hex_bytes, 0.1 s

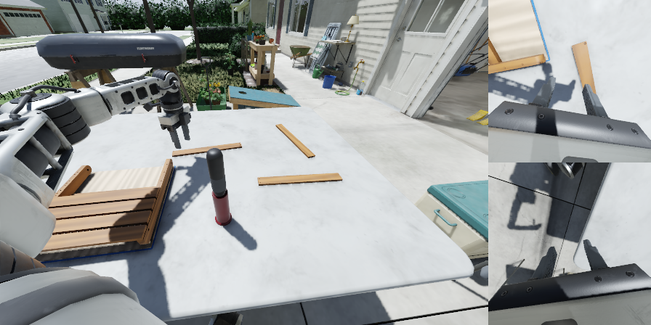R 406 298 62, 0 100 0, -59 0 81, 52. L -234 345 536, 1 100 -2, 29 2 96, 52. Base. Head 24 40. Camera 427, 0 64 77, 100 0 0

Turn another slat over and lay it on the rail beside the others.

8008008008008008008677F784982B7F7808717867800800800800800
